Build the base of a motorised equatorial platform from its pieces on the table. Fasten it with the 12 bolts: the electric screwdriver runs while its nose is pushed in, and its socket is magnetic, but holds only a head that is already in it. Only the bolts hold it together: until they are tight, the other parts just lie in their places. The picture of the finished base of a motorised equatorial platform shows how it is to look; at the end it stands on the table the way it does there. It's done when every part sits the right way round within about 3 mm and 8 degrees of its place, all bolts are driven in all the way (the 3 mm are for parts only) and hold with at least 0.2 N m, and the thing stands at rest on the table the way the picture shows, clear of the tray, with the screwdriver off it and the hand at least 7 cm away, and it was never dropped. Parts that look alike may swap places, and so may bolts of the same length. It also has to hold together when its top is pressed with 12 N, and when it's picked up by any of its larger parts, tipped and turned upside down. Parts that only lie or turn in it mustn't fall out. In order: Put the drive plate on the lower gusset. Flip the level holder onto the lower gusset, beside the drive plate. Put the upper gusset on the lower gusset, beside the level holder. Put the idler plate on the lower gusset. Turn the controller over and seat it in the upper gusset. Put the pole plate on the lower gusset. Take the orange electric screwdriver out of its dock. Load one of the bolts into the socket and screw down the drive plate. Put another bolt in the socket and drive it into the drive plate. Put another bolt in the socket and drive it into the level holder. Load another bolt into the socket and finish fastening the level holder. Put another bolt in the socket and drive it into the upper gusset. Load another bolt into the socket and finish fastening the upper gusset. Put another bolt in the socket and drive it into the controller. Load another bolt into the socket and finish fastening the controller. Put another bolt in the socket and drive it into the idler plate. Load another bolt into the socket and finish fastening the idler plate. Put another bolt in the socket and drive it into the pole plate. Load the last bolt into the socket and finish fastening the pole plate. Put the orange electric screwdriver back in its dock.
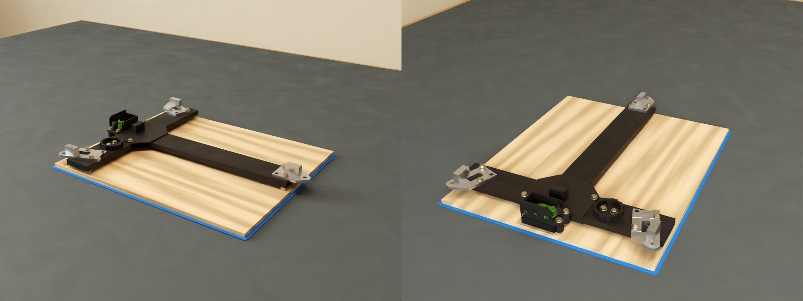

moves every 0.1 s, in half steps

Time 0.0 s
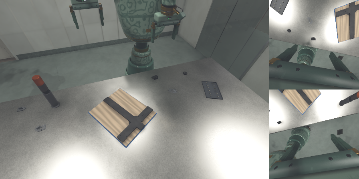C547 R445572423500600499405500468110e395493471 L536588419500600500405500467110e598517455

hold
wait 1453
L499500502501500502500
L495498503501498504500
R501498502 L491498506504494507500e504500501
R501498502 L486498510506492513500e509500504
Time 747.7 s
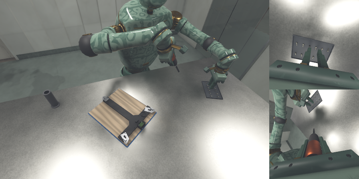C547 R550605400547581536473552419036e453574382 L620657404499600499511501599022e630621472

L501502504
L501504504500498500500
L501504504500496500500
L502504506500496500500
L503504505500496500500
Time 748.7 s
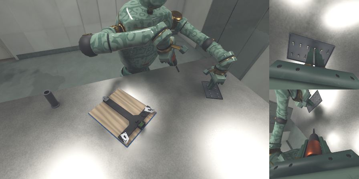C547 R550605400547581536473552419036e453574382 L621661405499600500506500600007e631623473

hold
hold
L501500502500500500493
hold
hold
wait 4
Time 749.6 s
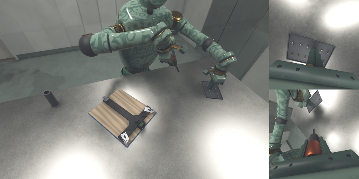C547 R550605400547581536473552419036e453574382 L621661405499600500506500600002e631623474

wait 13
L498500501
hold
L498496501
L498484501
L493470504499498502500
L475456509498492507500
L456452514496484516500
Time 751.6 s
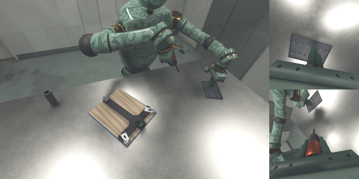C547 R550605400547581536473552419036e453574382 L618656406497600499503501600002e632620474

L436458517492476525500
L420464519490472532500
L412466519491470536500
L410466520491468538500e506522523
L408470521489466536500
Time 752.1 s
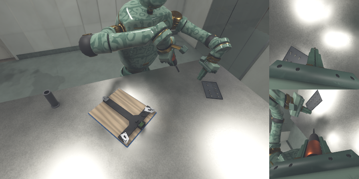C547 R550605400547581536473552419036e453574382 L597645410472595486475507597002e636620480

L406474521489466536500
L408480521489468538500
L414486519489468536500
L422488517490472532500
L432488516491476527500
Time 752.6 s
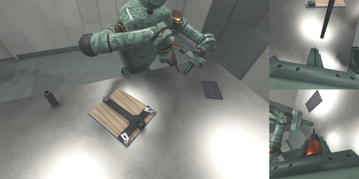C547 R550605400547581536473552419036e453574382 L573641415451580465445503584002e635631487

L449490512493482520500
L469492508495490514500e489526507
hold
L496498501
hold
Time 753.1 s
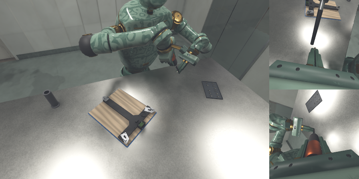C547 R550605400547581536473552419036e453574382 L565639416447573458438500578002e633636489

hold
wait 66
R499498502
R497500505
R496502507
R494502508
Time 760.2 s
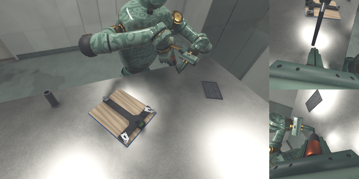C547 R550606401547581536473552419036e452574382 L566639416447573458438500578002e633636488

R492502508
R494502508
R496502507
R498504507
R500502506 L499498502
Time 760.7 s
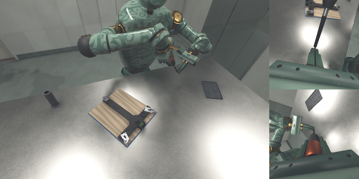C547 R549607402547581536473552419036e451575382 L565639416447573458438500578002e633636488

R501502504e501494502
L501498502
R501500502
hold
R501500502
